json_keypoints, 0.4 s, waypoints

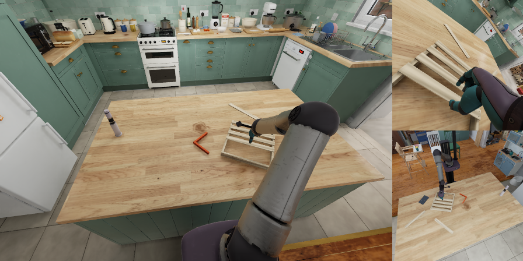R 607 -279 82, -1 -4 -100, 87 -48 0, 25, tips 15 19 124, 15 74 125, 7 43 74, -10 40 66, -21 39 60. Base. Camera 23 142 790, 70 -9 -71, -13 -99 0
{"arm": {"points": [609.2, -274.8, 202.1, 587.9, -268.2, 82.1, 627.1, -289.9, 82.3], "thumb": [14.8, 19.0, 123.9], "index": [15.1, 74.2, 125.3], "middle": [6.5, 43.5, 73.8], "ring": [-10.0, 40.1, 65.7], "little": [-21.2, 39.1, 59.5]}, "base": [0.0, 0.0, 0.000]}

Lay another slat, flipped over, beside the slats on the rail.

{"arm": {"points": [609.3, -275.3, 205.7, 588.0, -268.8, 85.7, 627.1, -290.4, 85.9], "thumb": [14.9, 18.5, 123.9], "index": [15.2, 74.5, 125.3], "middle": [6.5, 43.5, 73.9], "ring": [-10.0, 40.3, 65.3], "little": [-21.2, 39.1, 59.6]}, "base": [0.0, -0.1, 0.000]}
